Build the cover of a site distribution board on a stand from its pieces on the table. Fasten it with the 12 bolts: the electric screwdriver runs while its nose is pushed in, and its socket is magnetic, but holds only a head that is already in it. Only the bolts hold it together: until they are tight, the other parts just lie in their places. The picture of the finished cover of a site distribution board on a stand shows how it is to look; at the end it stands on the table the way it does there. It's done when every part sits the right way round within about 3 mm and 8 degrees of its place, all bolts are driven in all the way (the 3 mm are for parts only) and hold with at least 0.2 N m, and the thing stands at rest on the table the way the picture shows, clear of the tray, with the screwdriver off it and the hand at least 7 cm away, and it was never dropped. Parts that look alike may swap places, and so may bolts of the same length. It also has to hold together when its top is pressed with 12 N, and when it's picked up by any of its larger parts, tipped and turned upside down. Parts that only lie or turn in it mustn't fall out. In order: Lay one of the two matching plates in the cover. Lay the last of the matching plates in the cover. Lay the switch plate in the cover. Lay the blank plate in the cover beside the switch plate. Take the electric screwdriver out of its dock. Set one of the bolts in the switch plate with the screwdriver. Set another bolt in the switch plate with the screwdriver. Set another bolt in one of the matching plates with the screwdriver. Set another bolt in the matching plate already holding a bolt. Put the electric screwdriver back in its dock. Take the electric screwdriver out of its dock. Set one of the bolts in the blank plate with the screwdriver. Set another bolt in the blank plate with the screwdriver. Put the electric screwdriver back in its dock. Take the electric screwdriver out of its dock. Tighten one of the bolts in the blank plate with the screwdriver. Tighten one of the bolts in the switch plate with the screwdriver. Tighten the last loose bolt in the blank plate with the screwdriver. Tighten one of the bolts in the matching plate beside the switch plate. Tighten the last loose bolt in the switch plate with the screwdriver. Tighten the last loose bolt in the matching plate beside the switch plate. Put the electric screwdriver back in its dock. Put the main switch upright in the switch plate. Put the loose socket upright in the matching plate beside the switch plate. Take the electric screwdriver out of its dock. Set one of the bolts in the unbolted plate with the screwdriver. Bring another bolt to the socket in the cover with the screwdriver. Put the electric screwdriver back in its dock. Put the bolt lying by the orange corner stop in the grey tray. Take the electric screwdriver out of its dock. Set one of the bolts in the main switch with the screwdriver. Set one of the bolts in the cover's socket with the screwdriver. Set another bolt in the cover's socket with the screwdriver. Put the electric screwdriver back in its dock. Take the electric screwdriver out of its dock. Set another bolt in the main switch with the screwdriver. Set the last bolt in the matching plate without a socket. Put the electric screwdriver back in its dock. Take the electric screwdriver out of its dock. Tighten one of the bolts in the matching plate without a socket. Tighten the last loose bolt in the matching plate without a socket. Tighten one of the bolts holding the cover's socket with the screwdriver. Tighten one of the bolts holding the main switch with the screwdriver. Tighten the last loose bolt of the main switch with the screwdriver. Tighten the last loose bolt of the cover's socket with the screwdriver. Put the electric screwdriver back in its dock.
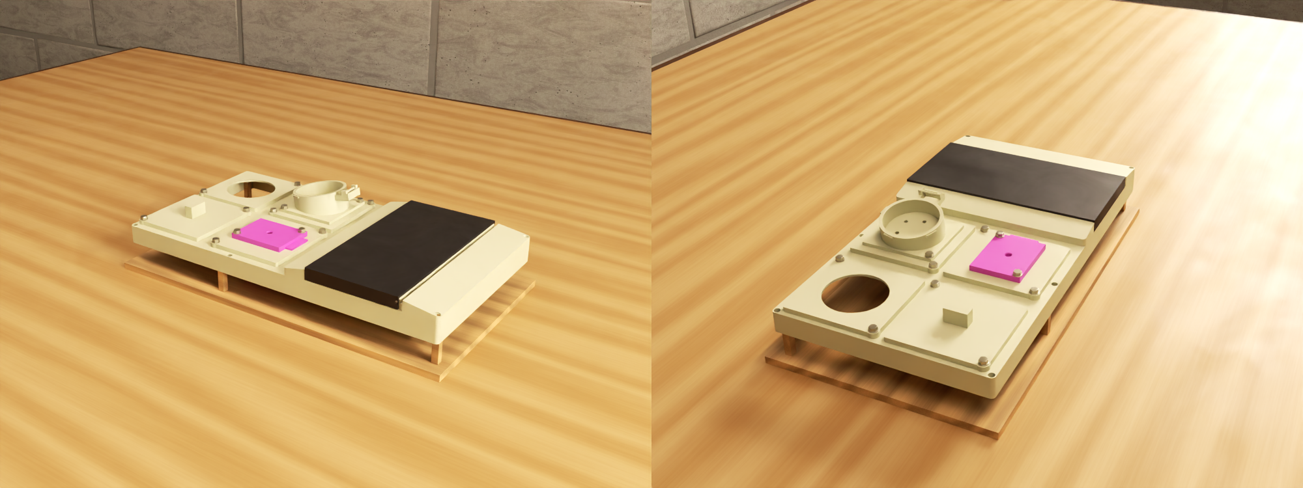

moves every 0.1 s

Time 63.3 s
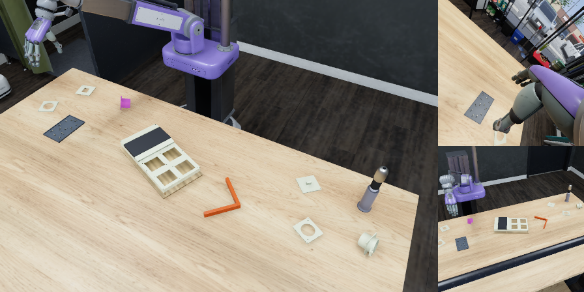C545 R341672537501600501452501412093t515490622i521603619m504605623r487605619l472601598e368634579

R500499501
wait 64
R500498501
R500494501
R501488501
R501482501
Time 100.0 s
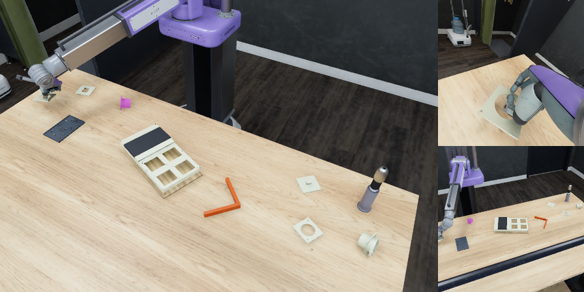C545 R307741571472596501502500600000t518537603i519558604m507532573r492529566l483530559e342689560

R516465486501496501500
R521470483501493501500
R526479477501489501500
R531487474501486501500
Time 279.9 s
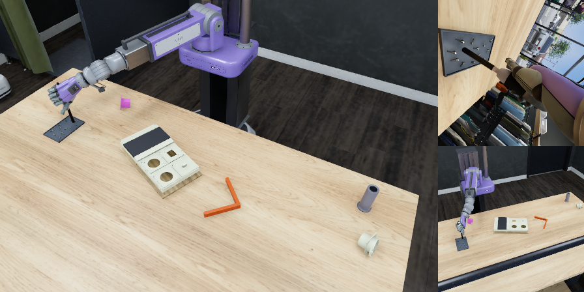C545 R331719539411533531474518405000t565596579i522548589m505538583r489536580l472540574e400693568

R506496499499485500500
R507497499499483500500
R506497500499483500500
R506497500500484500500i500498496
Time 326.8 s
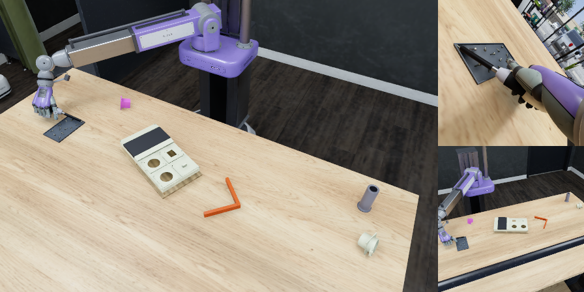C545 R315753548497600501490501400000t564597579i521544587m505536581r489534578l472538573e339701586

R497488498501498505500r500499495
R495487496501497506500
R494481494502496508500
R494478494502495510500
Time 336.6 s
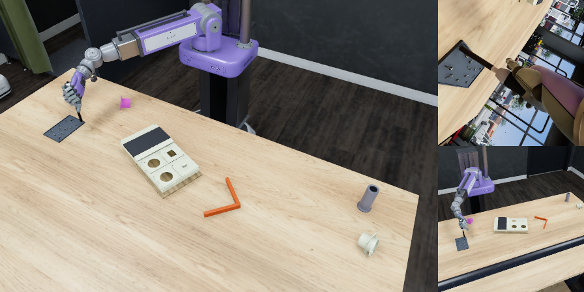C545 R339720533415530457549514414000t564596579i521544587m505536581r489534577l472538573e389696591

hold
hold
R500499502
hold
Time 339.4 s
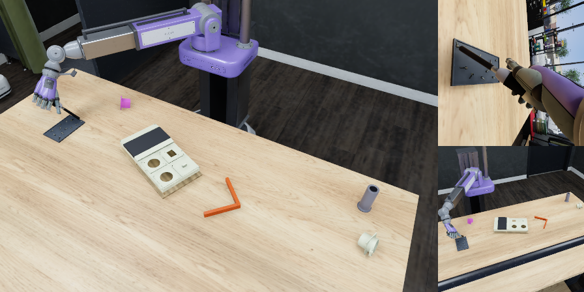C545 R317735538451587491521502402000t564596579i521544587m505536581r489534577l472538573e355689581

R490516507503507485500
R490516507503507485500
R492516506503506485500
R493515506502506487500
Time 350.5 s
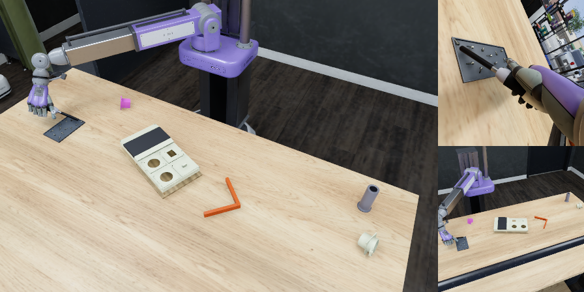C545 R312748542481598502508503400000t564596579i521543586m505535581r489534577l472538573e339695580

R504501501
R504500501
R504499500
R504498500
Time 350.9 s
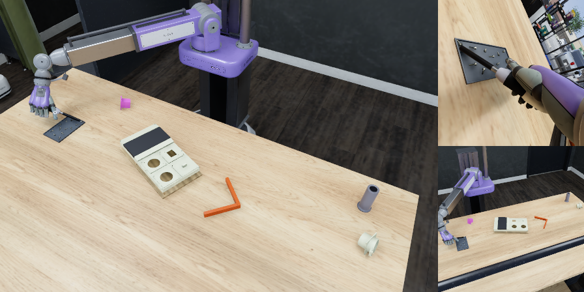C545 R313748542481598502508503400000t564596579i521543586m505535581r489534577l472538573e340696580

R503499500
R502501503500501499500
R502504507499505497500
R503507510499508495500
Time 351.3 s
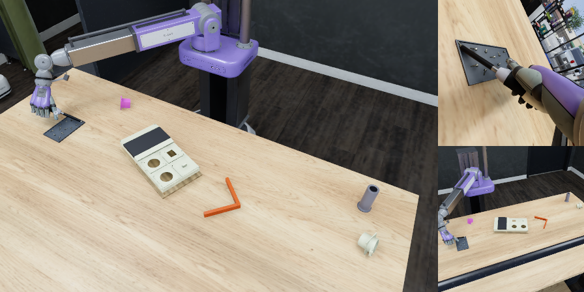C545 R314749543483599502504503400000t564597578i521543586m505535581r489534577l472538573e341697581

R504509511499509494500
R503510510499508494500
R503510508499506494500
R503508505499503496500
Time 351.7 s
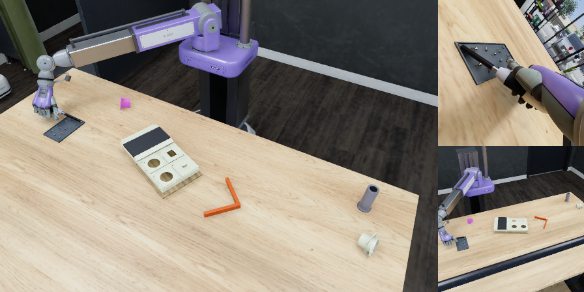C545 R315754547495600502492501400000t564597578i521543586m505535581r489534577l472538573e340701585

R502506502499501498500
R502505501500500499500
R502504500500499499500
R502503499500499500500
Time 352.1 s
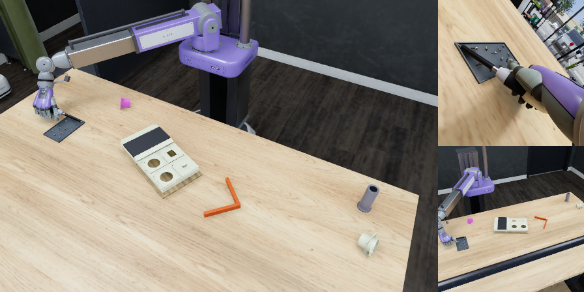C545 R316756548500600500490500400000t563597578i521543586m505535581r489534577l472538573e338703586

R502503500500499500500
R503502500
R503500500m500499494
R503499500501499503500
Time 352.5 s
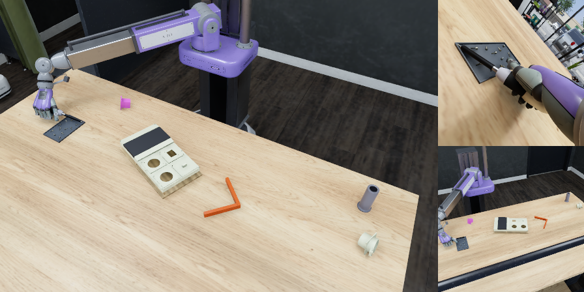C545 R316757548503600499490500400000t563597578i521543586m505535581r489534577l472538573e337704586

R502499500
hold
hold
hold
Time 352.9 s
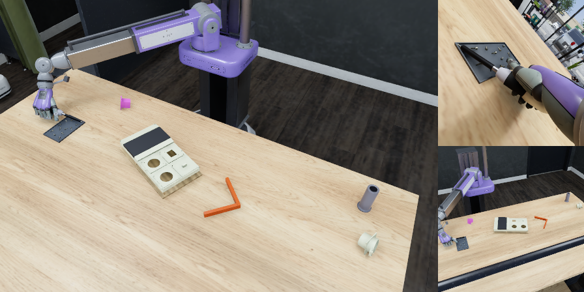C545 R316756548502600500490500400000t563597578i521543586m505535581r489534577l472538573e337704586

R502499500
R501495499501499504500
R500491499501499505500
R500489499501499506500
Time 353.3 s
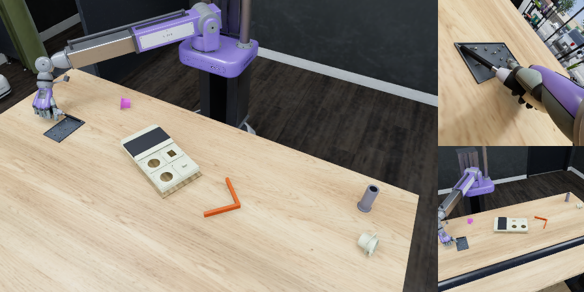C545 R315755548500600501491501400000t564597578i521543586m505535581r489534577l472538573e338702585

R499488499501499506500
R497488498501499505500
R495487497501498506500
R494482495502495508500
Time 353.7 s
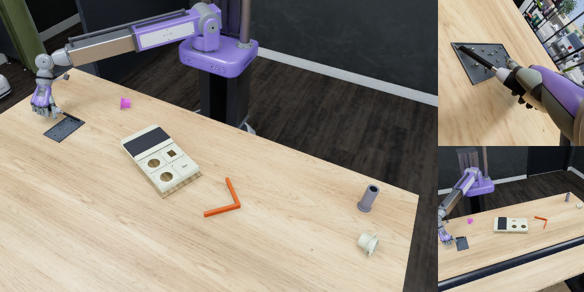C545 R314751547492600502493501400000t564596579i521543586m505535581r489534577l472538573e339698584

R494478495502494510500
R496480497502495508500
R498485499501497506500
R500492500
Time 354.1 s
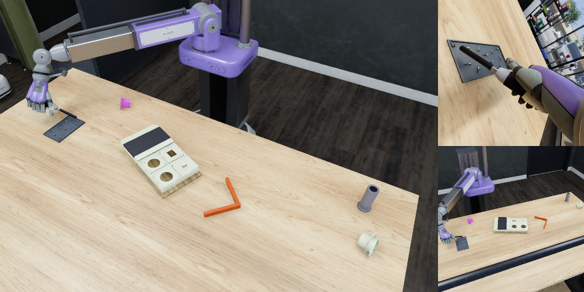C545 R311744545480598504499504400000t564596579i521543586m505535581r489534577l472538573e341692582

hold
hold
hold
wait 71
R501500499500499499500
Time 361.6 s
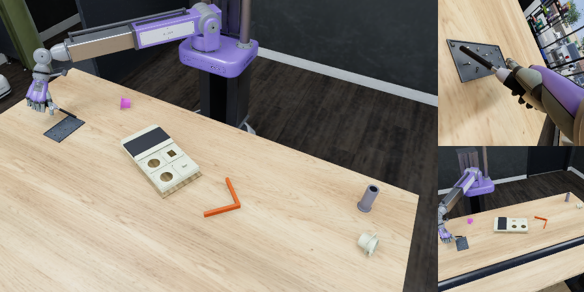C545 R311743545479598504500504400000t564596579i521543586m505535581r489534577l472538573e341692582

R501502497500498499500
R502505496500497499500
R502507495500495499500
R502507495499495499500
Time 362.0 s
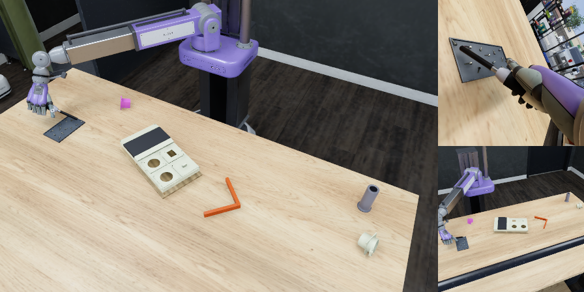C545 R311746543480598502505504400000t564596579i521543586m505535581r489534577l472538573e339694580

R502505495499496499500
R502502498
R501500500
hold
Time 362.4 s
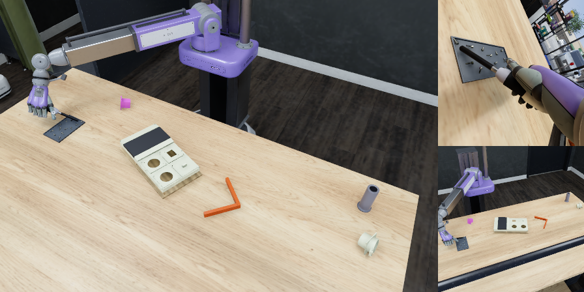C545 R312748542481598501508503400000t564596579i521543586m505535581r489534577l472538573e339696580

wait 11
R502498500
R504499500
R505500500
R505501501
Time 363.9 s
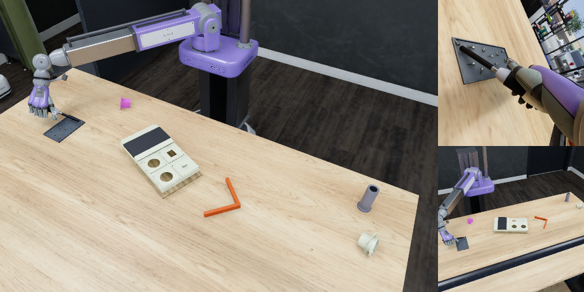C545 R313748542481598501508503400000t564596579i521543586m505535581r489534577l472538573e340696579

R504501501
R504500500
R504499500
R503499500
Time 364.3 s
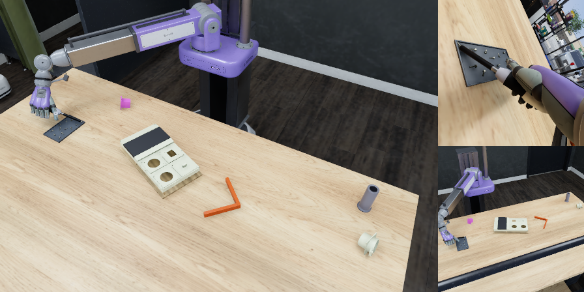C545 R314749542481598501508503400000t564596578i521543586m505535581r489534577l472538573e341697579

R502501503500502500500
R502504507500505498500
R503507511500508496500
R504510511499509495500
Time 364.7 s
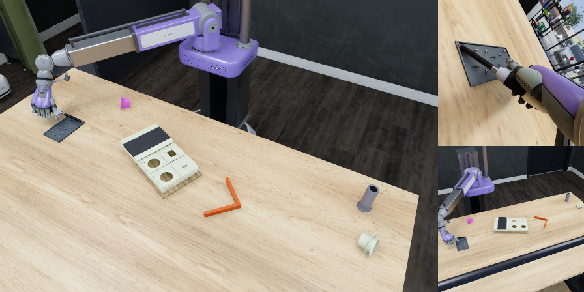C545 R315751544486599502501502400000t564597578i521543586m505535581r489534577l472538573e341698582

R504511510499508495500
R504510507499506495500
R504509505499504496500
R504508502500502498500
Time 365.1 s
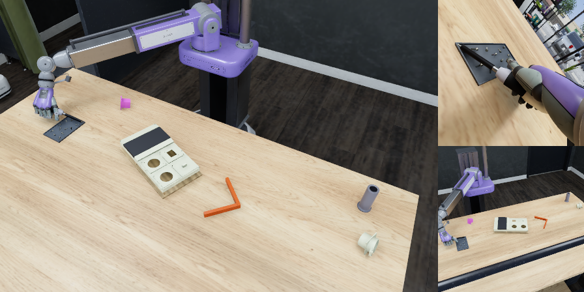C545 R316755547497600501491500400000t564597578i521543586m505535581r489534577l472538573e340702585

R503506500500500499500
R502504500500499500500
R502504500500499500500
R503503499
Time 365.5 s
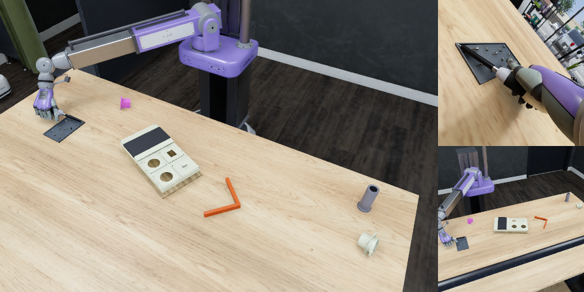C545 R316756547502600500491500400000t564597578i521543586m505535581r489534577l472538573e338704586

R503502499500500501500
R503501500501500502500
R503500500
R503499499501499504500
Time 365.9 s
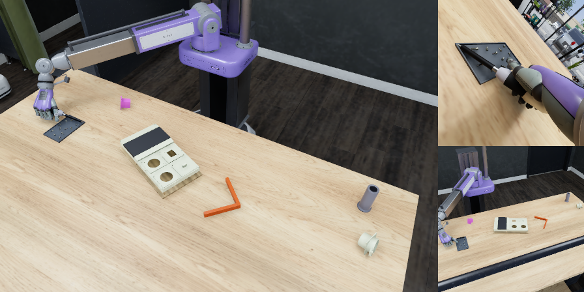C545 R316757547503600500490500400000t564597578i521543586m505535581r489534577l472538573e337704586

hold
hold
R503501500
R503500500
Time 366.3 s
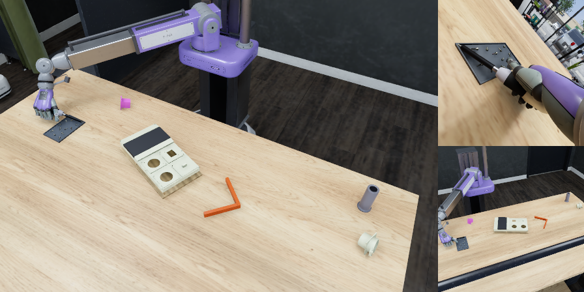C545 R316757547502600500490500400000t563597578i521543586m505535581r489534577l472538573e338704586

R501496499
R500492499501500505500
R500490499502500506500
R499489499502499506500
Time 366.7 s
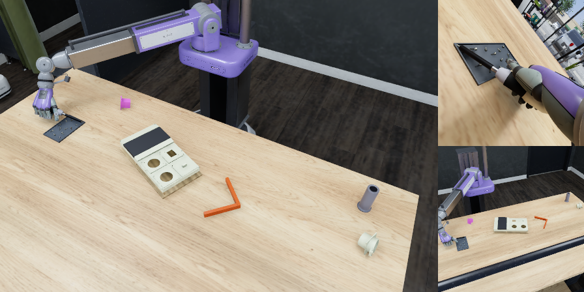C545 R316755547498600501490501400000t564596579i521543586m505535581r489534577l472538573e339702585

R497489498501498506500
R495487497501498506500
R494482495501496508500
R494477494502494510500
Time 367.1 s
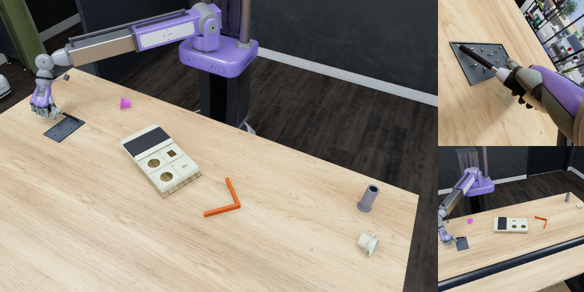C545 R313750545488599503494502400000t564596579i521543586m505535581r489534577l472538573e340697583

R496480496502495508500
R497485498501497506500
R499492500
hold
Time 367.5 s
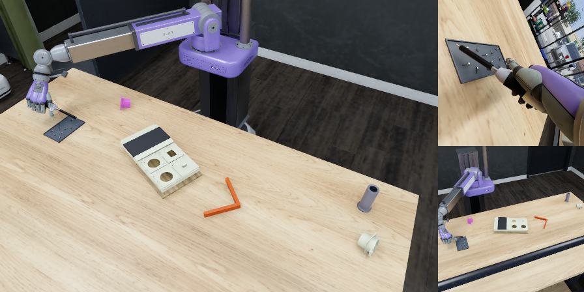C545 R311744544479598504499504400000t564596579i521543586m505535581r489534577l472538573e341692581

hold
hold
hold
hold
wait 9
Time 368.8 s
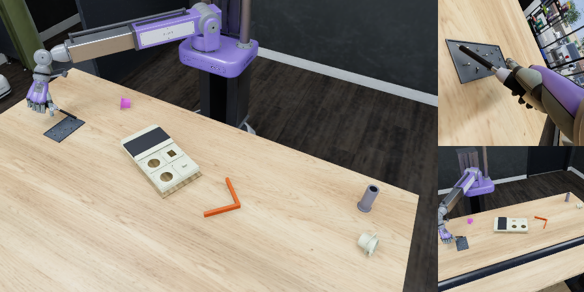C545 R311744544479598504499503400000t564596579i521543586m505535581r489534577l472538573e341692581

hold
hold
hold
hold
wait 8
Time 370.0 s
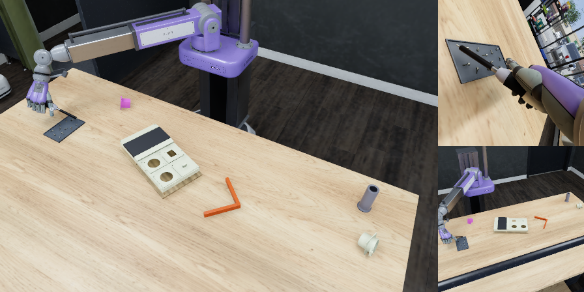C545 R311744544479598504499503400000t564596579i521543586m505535581r489534577l472538573e341692581

hold
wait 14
R501497500
R501495500
R502492499
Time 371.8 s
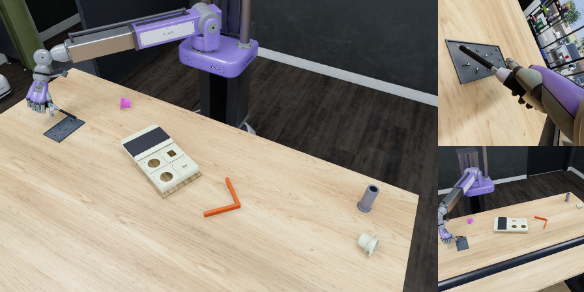C545 R311743544479598504499503400000t564596579i521543586m505535581r489534577l472538573e341692581

R507487496502500500500
R513483491504499500500
R521479485507499500500
R529478480509499500500
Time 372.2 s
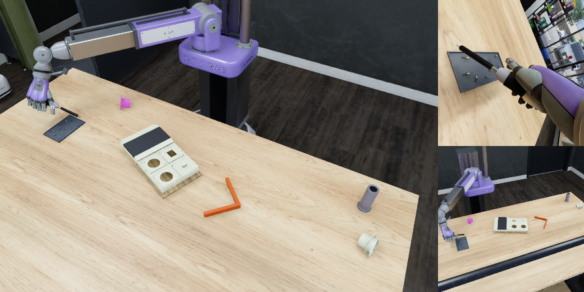C545 R316738541479597509500509400000t564596579i521543586m505535581r489534577l472538573e346686576

R535478475511499500500
R538479473513499501500
R540478471513500502500
R542478471513500503500
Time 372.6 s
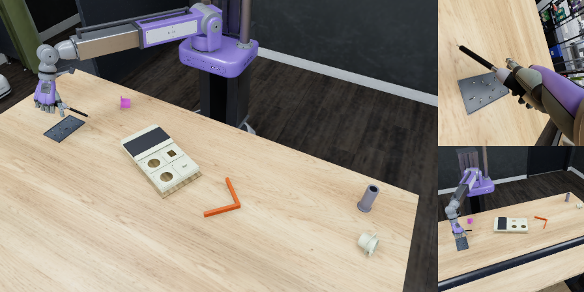C545 R332729530477594526501527404000t564596579i521543586m505535581r489534577l472538573e360676558

R544479473513501505500
R545481474513501507500
R546482475512501508500
R546484475512502509500
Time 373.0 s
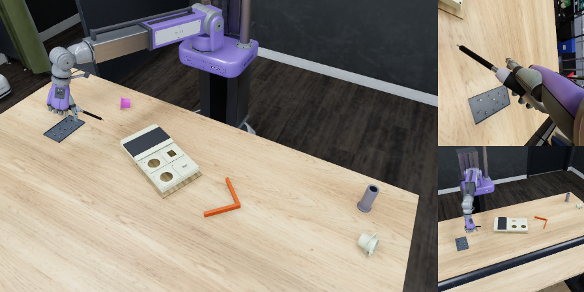C545 R350721519468584544496545411000t564596579i521543586m505535581r489534577l472538573e381668540

R546486477511502511500
R547486477509502513500
R548485478507502514500
R547484479506503515500
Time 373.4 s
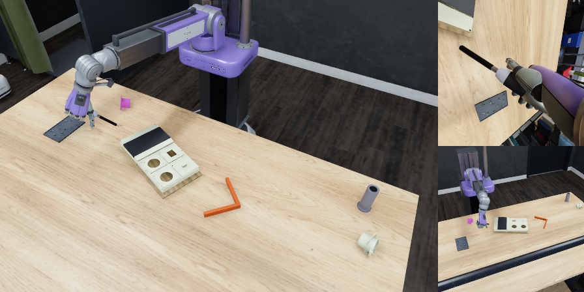C545 R369715509455570556483555418000t564596579i521543586m505535581r489534577l472538573e407667525

R548483480505503516500
R548484481503502516500
R547485483501502516500
R546486484499501516500
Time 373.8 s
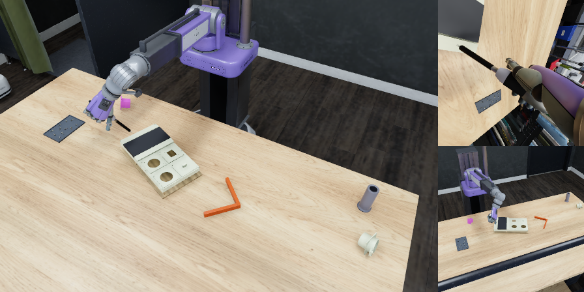C545 R389708501442554561467552422000t564596579i521543586m505535581r489534577l472538573e434667516

R545486485498501516500
R544486487497501516500
R544488489495500516500
R544491490494500516500
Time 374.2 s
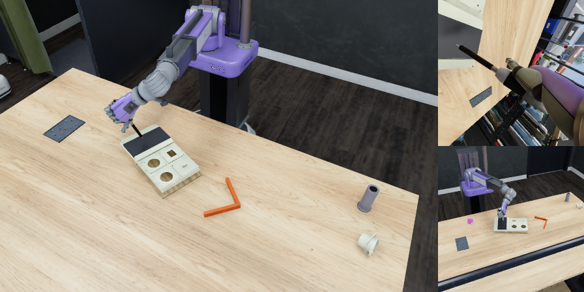C545 R408702495431541559455539420000t565596579i521543586m505535581r489534577l472538573e458671512

R544494491494500515500
R543497492494499513500
R538502492494499510500
R531506492495499508500
